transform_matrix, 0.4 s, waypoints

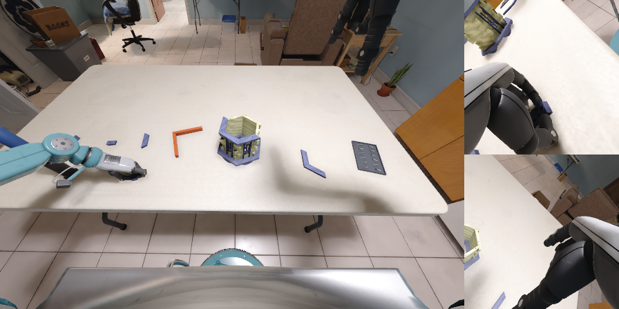R 468 -197 409, 0 0 -100, 100 0 0, 72, tips 15 -12 123, 16 105 124, 6 43 75. L 427 364 -5, 0 0 -100, -21 98 0, 7, tips 17 -31 106, 18 -64 107, 7 -44 66. Base. Head 0 55. Camera 167 0 524, 57 0 -82, 0 -100 0
right matrix: 0.002 1.000 0.000 0.468 1.000 -0.002 0.000 -0.197 0.000 0.000 -1.000 0.409; gripper: 0.072; thumb: 0.015 -0.012 0.123; index: 0.016 0.105 0.124; middle: 0.006 0.043 0.075
left matrix: -0.978 -0.207 0.000 0.427 -0.207 0.978 0.001 0.364 0.000 0.001 -1.000 -0.005; gripper: 0.007; thumb: 0.017 -0.031 0.106; index: 0.018 -0.064 0.107; middle: 0.007 -0.044 0.066
base: 0.000 0.000 0.000
head: 0.002 0.961

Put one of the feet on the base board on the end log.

right matrix: 0.011 1.000 -0.009 0.472 1.000 -0.011 0.017 -0.194 0.017 -0.009 -1.000 0.409; gripper: 0.064; thumb: 0.015 -0.006 0.124; index: 0.016 0.094 0.125; middle: 0.006 0.044 0.074
left matrix: -0.978 -0.207 0.000 0.427 -0.207 0.978 0.003 0.364 0.000 0.003 -1.000 0.006; gripper: 0.005; thumb: 0.018 -0.033 0.105; index: 0.018 -0.062 0.107; middle: 0.007 -0.044 0.067
